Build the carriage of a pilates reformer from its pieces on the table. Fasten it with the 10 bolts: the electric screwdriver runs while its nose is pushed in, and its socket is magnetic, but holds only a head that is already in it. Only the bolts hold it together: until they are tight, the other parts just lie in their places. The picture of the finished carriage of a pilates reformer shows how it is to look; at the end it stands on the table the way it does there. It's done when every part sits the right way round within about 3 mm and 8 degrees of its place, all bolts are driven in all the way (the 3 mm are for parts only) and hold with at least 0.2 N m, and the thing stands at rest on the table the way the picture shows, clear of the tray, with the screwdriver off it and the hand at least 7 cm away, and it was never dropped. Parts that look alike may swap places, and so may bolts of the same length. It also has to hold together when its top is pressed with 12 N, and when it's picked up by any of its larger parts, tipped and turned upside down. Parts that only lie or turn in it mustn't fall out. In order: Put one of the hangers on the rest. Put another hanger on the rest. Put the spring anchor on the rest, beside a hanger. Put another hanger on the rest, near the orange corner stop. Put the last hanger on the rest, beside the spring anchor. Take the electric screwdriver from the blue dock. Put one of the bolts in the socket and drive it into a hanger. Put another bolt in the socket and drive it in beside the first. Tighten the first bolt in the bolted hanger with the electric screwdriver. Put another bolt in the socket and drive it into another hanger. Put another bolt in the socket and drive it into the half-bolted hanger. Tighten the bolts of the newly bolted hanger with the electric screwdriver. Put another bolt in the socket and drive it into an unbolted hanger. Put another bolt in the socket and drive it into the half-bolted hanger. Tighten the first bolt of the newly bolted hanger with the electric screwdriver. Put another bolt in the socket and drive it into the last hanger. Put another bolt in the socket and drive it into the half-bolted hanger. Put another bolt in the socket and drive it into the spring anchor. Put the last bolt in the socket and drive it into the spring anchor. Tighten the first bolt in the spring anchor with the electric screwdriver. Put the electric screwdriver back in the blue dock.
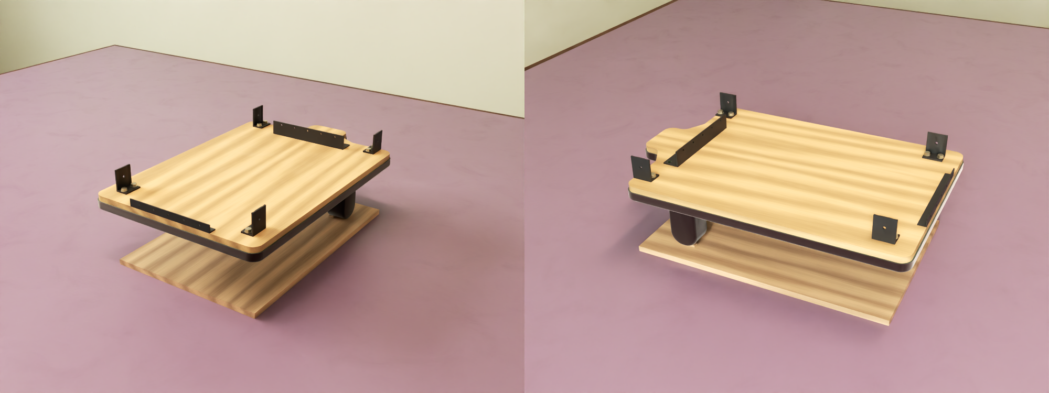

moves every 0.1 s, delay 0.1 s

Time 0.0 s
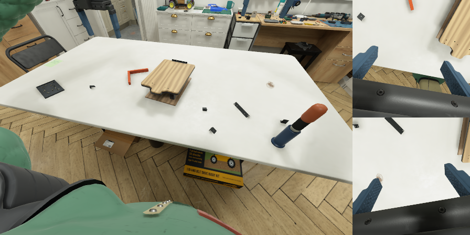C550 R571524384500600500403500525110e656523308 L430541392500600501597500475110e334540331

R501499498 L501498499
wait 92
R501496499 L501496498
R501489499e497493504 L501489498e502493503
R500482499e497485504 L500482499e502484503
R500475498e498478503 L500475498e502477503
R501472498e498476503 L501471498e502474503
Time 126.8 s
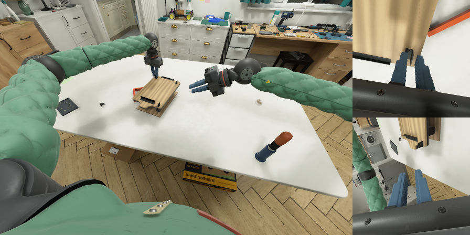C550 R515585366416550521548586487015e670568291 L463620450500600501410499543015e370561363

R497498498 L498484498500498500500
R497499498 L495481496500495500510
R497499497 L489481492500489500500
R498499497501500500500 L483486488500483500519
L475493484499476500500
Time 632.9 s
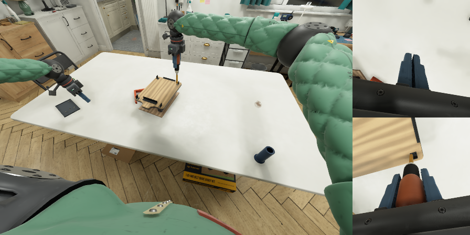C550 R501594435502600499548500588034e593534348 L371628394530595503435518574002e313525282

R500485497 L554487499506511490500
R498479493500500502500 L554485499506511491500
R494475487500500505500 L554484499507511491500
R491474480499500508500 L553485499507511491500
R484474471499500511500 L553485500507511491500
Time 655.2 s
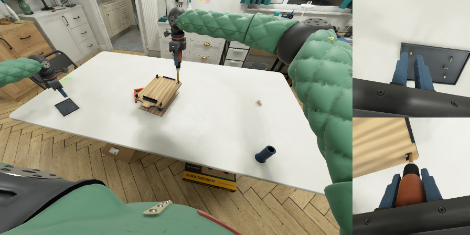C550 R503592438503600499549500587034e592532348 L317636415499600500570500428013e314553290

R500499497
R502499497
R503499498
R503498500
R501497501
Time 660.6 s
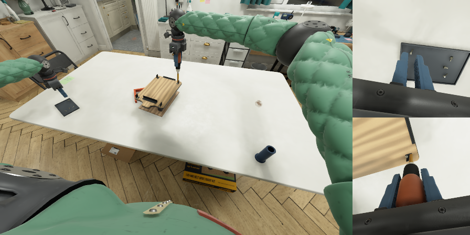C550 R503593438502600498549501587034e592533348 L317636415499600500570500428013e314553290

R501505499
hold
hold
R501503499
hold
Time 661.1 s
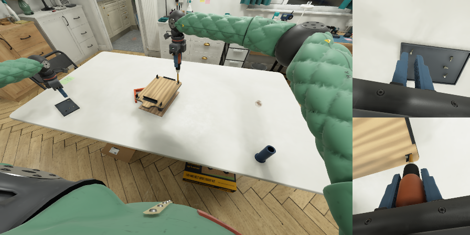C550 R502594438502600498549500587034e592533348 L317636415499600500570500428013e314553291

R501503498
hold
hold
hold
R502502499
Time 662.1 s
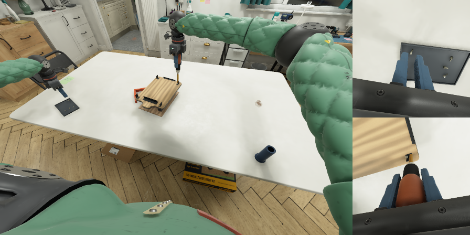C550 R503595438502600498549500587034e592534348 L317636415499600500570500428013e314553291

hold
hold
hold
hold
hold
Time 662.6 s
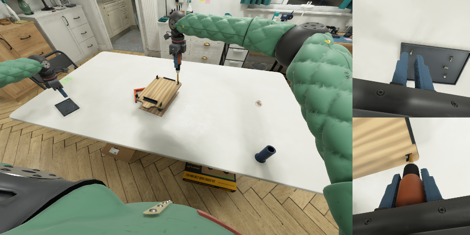C550 R502595438502600498549500587034e592534348 L317636415499600500570500428013e314553291

hold
R501502498
hold
R502502499
hold
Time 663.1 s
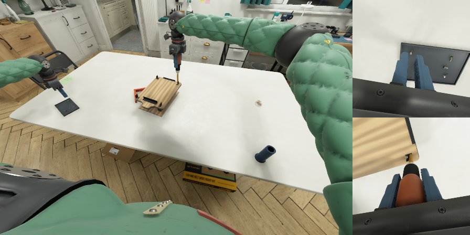C550 R502595438502600499549500587034e592534348 L317636415499600500570500428013e314553291

hold
hold
hold
hold
hold
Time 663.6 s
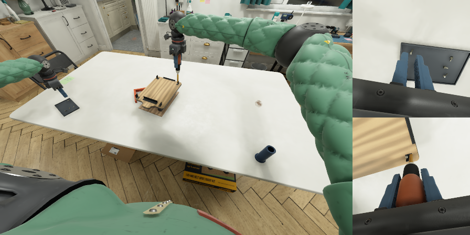C550 R502595438502600498549501587034e592534348 L317636415499600500570500428013e314553291

hold
R502500498
R502498498
R502496499
R502494499
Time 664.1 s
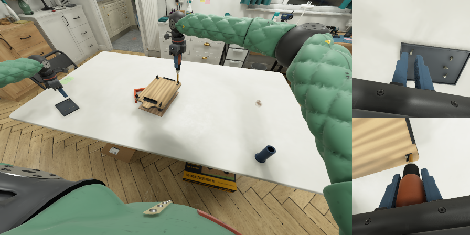C550 R502595438502600499549500587034e593534348 L317636415499600500570500428013e314553290

hold
R502495498
hold
R502496499
hold
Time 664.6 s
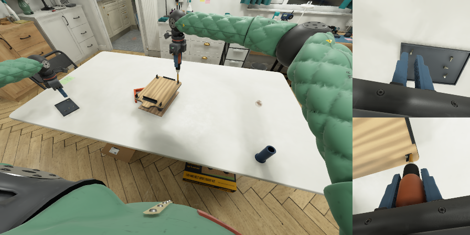C550 R503594437501600498549501587034e593533348 L317636415499600500570500428013e314553290

hold
hold
hold
hold
hold
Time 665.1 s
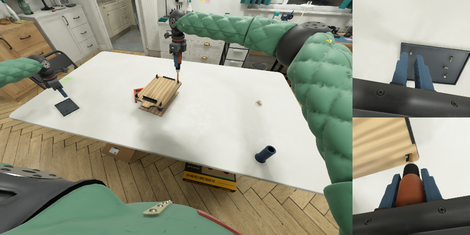C550 R502594438501600498549501587034e593533348 L317636415499600500570500428013e314553290

hold
hold
hold
hold
hold
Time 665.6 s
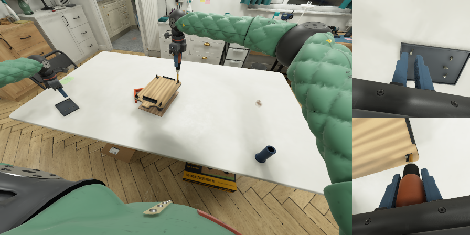C550 R502594438501600498549501587034e593533348 L317636415499600500570500428013e314553290

hold
hold
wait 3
R502500499
R501506498
R501507498
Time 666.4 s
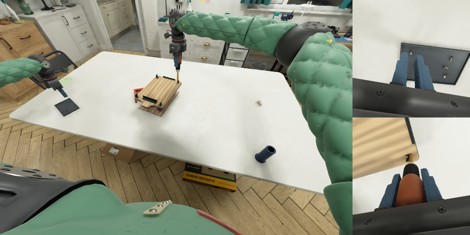C550 R502594438501600498549501587034e593533348 L317636415499600500570500428013e314553290

R501499498
R501492499500501499500
R501494499500502499500
R501495499500503499500
R501496498501503499500
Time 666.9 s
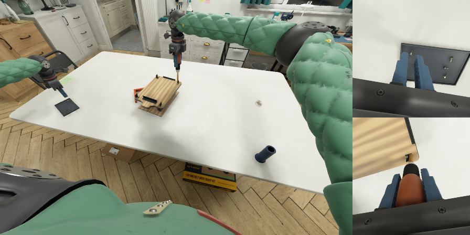C550 R502594437502600498550501586034e592533348 L317636415499600500570500428013e314553290

R501496498501503499500
R502496499501503499500
R502496499500503499500
hold
R501497499501501499500
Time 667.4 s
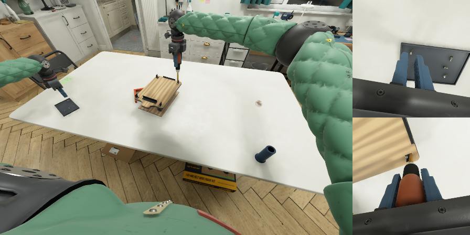C550 R502594437502600498555500584034e592533348 L317636415499600500570500428013e314552290

hold
hold
hold
hold
R501499499
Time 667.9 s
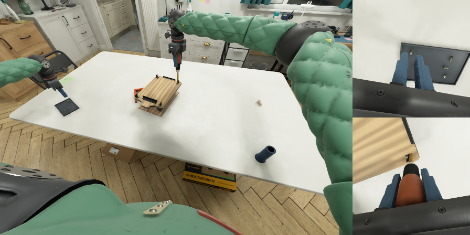C550 R502594437502600498556500583034e592533348 L317636415499600500570500428013e314553290

R502504499
R502507498
R501501499
R501493499500501499500
R500494499500502499500
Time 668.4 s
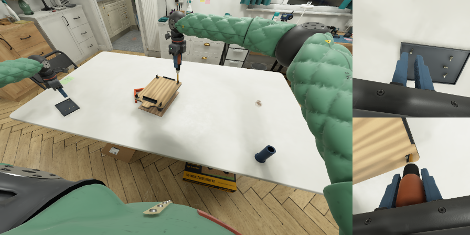C550 R502595438502600498556500583034e592534348 L317636415499600500570500428013e314553291

R500495498501502499500
R501496498501503500500
R501496499501504500500
R501496499501503500500
R501496499501503499500
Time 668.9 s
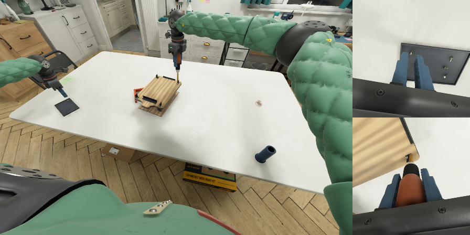C550 R502594437502600498560500580034e592533348 L317636415499600500570500428013e314552290

R501497499
hold
hold
hold
hold
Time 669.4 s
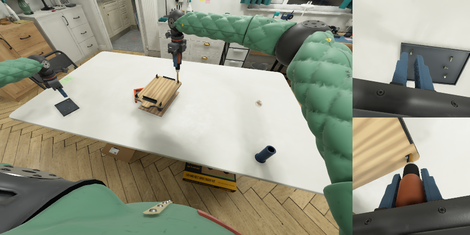C550 R502594437503600498562500578034e592533348 L317636415499600500570500428013e314553290

hold
R501501499
R502507499
R502505499
R501497499
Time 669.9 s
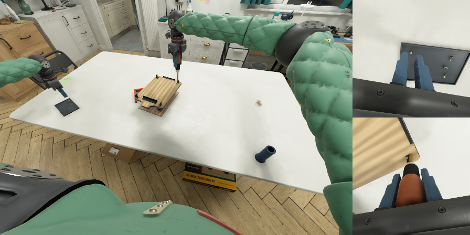C550 R502595438502600498562500578034e592533348 L317636415499600500570500428013e314553290

R501494500500501499500
R501496499500503500500
R501496499501503500500
R501496498501503499500
R501497498501503499500
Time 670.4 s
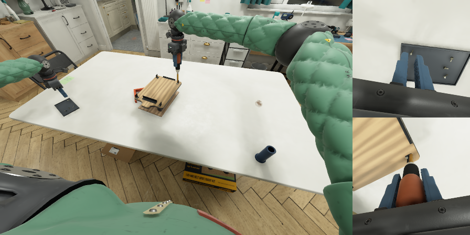C550 R502594437502600498564500576034e592533348 L317636415499600500570500428013e314553290

R501497498501504500500
hold
R501497499
hold
hold
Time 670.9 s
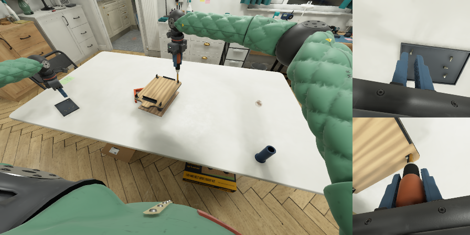C550 R502594437502600498568500573034e592533348 L317636415499600500570500428013e314553290

hold
hold
hold
hold
hold
hold
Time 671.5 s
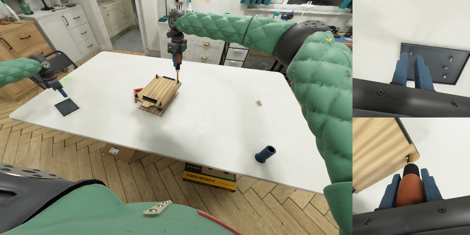C550 R502594437502600498568500573034e592533348 L317636415499600500570500428013e314553290

hold
hold
hold
hold
R501503499
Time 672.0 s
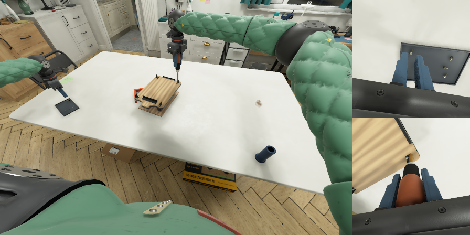C550 R502594437502600498568500573034e592533348 L317636415499600500570500428013e314553290

R502508498
R502505498501501499500
R501496499
R501494500500502499500
hold
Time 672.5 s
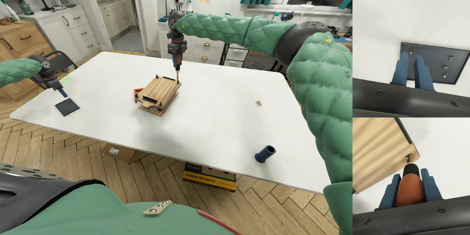C550 R502595438502600499569499573034e592533348 L317636415499600500570500428013e314553291

R501496499501503500500
R501496498501503500500
R501497498501504500500
R501497499501504499500
R501497499
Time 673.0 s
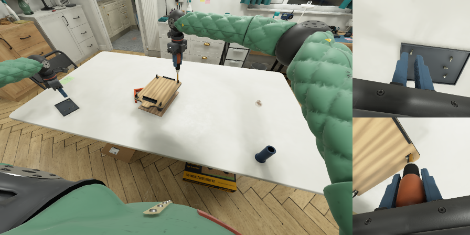C550 R502594437502600498573500569034e592533348 L317636415499600500570500428013e314553290

hold
hold
hold
hold
hold
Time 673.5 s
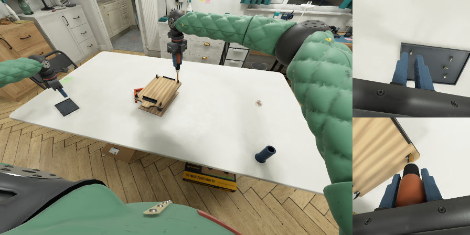C550 R502594437502600498574500567034e592533348 L317636415499600500570500428013e314553290

hold
hold
hold
hold
hold
